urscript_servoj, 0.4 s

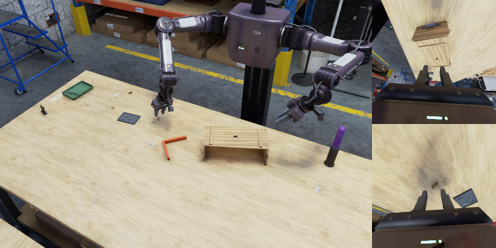R joints 101 40 -134 87 -71 -1 -108, 487 -372 50, -6 -35 -94, 90 -43 10, 34. L joints 113 73 -110 94 -70 42 35, 493 292 262, 6 -64 -76, 100 8 1, 30. Torso joints 706. Base. Camera 1622 500 1189, -64 -40 -65, -49 87 -4
servoj([1.7676, 0.7039, -2.3369, 1.5166, -1.2372, -0.0259, -1.8864]) # right
rq_move(177) # right
servoj([1.9785, 1.2729, -1.9231, 1.6489, -1.2196, 0.7317, 0.6043]) # left
rq_move(185) # left
set_torso([0.706])
set_base([0.000, 0.000, 0.0000])

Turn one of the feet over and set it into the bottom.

servoj([1.7461, 0.6702, -2.3556, 1.5987, -1.2329, -0.2166, -2.2362]) # right
servoj([1.9775, 1.2738, -1.9233, 1.6497, -1.2172, 0.7306, 0.6046]) # left
set_base([0.000, 0.000, -0.0002])
